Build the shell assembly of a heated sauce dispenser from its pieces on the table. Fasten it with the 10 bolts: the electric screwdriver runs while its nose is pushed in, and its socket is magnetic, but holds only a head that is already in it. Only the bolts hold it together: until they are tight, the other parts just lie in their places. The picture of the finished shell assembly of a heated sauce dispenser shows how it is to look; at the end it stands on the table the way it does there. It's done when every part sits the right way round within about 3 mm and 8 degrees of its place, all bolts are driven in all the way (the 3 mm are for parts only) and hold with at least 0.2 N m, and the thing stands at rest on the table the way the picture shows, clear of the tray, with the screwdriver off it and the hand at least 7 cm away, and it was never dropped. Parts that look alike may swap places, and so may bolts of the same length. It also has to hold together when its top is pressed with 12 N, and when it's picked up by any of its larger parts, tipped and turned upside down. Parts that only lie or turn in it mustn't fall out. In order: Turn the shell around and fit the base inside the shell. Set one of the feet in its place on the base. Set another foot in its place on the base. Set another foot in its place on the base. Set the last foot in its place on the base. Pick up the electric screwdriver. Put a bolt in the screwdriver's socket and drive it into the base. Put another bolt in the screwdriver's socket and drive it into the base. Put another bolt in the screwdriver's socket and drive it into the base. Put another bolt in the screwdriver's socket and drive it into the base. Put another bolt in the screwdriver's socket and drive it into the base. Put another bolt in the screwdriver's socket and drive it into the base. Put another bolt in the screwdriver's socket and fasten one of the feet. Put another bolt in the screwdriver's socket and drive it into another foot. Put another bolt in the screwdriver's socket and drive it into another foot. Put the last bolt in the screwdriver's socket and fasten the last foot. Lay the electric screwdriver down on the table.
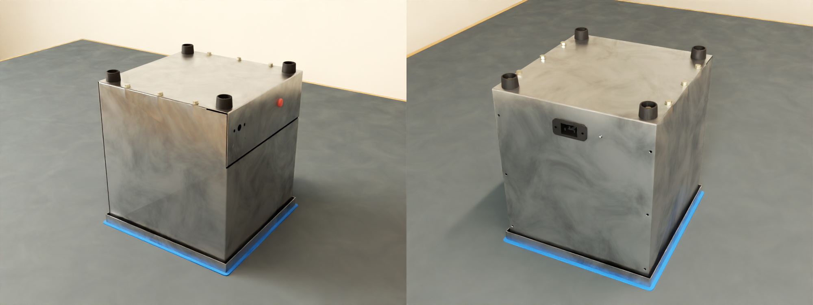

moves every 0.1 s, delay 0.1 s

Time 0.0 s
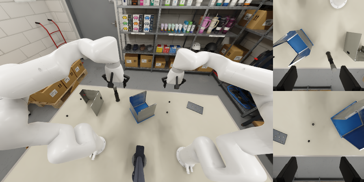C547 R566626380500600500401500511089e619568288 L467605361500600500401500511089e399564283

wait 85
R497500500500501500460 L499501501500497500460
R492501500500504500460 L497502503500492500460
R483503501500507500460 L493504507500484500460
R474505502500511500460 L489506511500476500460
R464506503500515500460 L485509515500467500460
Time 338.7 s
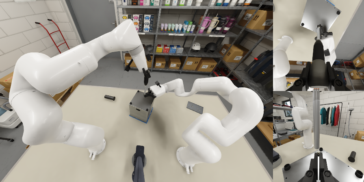C547 R517638370409503459459500591002e622582317 L516586368542591502497500600034e428560286

L500506500
L500506500
L500504499
hold
L500499500
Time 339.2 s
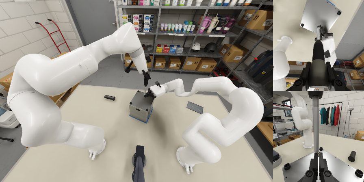C547 R517639370409503459459500591002e622582317 L516588368543590502497499600034e427560285

L500495500
L500493501
L500493503
L500495505
R500500500
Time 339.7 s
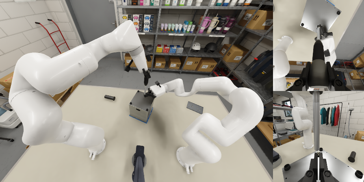C547 R517638370409503459459500591002e621582317 L516586369542591502497500600034e428560286

hold
hold
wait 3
L499500500
L499502499
L499505499
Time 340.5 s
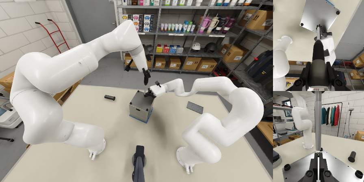C547 R517638370409503459459500591002e621582317 L516586369542591502497500600034e428560286

L500506499
L500507500
L500507500
L500507500
hold
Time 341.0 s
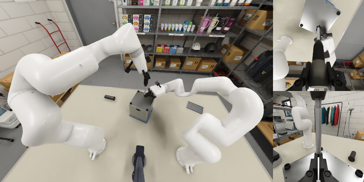C547 R517639370409503459459500591002e621582317 L516589369543590502497499600034e428560285

hold
hold
L500502500
L500500500
L500500501
hold
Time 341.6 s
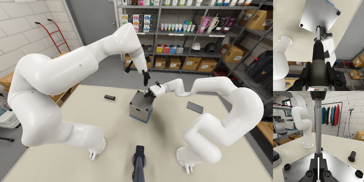C547 R517638370409503459459500591002e621582317 L516588369542591502497499600034e428560285

hold
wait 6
R500499500500500500514 L500501500
R500499500500500500510 L500500500
L500498500
hold
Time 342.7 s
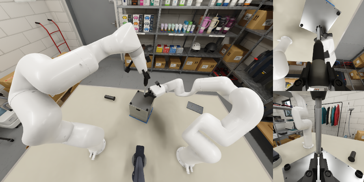C547 R517638370409503459459500591009e621582317 L516588369542591502497499600034e428560285

L501498499
hold
hold
R505500501
R510500504
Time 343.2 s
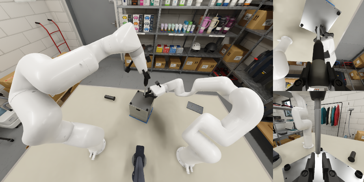C547 R517638370409503459459500591016e621582317 L516588369542591502497500600034e428560286

R521499509 L496500502
R529497512 L492502504
R541497517498501497500 L484506507
R546498518496500493493 L478509509
R550501517492500487500 L472512512
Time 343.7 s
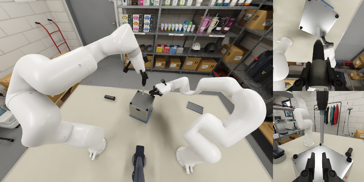C547 R531637376409505460460503591016e624582316 L511590371542591502497500600034e427560285

R550504513488500483500 L468515514
R550507509485502478500 L469517513
R551511507483504474500 L472514512
R549515503483505472500 L482512507
R550519499482506471500 L487509505
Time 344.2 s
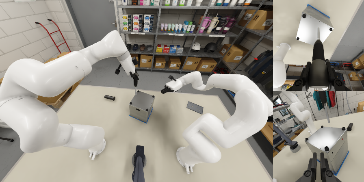C547 R557641381413528460471538588008e623579312 L497598377543590502497500600034e426561281

R549520497483508471500 L494505502
R549521497484510472500
R548521498485512472500
R550522498486514471500
R548521497488515472500
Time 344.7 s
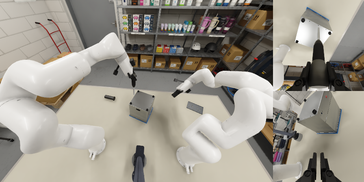C547 R583651380427557462514567573008e618574308 L494600378542591502497500600034e425561280

R549521496489517472500
R548521494490519473500
R548520494491520473500
R549521493492521473500
R548521492494521474500
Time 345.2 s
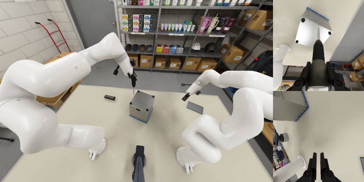C547 R608662378449580469566559547008e612570304 L494600378542591502497500600034e425561280

R549521493496523474500
R550521493498524474500
R550521493499525475500
R548522493501525477500
R546526493502523479500
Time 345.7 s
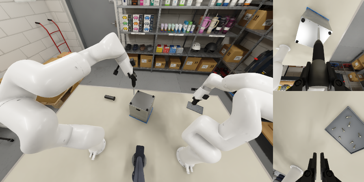C547 R634673375477595479597525508008e608567301 L494600378542591502497500600034e425561280

R542529494503519482500
R532531497502514487500
R525530498502509491500
R514525500502504495500e513507506
R507519499
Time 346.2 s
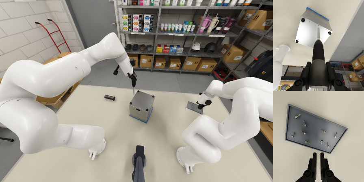C547 R652687373496599486598501481008e611568302 L494600378542591502497500600034e425561280

R502512500
hold
hold
hold
hold
hold
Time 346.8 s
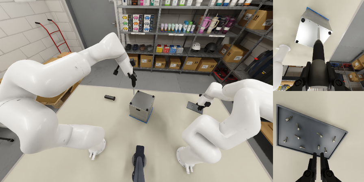C547 R653691372497599486598500481008e614570304 L494600378542591502497500600034e425561280

hold
hold
hold
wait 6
L500500500
R500502499 L500502500
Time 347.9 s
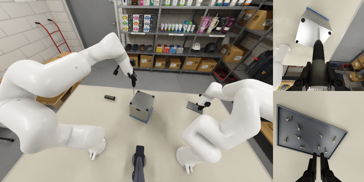C547 R653691373497599486598500481008e614570304 L494600378542591502497500600034e425561280

R500505499500501500500 L500505500
R500509499499502500500 L500507500
R499509500 L500508499
R500509501500501500500 L499506500
R500508500 L499504500
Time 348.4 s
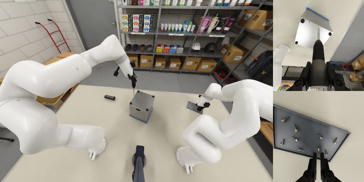C547 R653694372497599486598500479008e615571305 L494603378542591502497500600034e425561280

R500507499500501500500 L499503500
R500503500 L499502500
L499501500
R500502499
L500500499
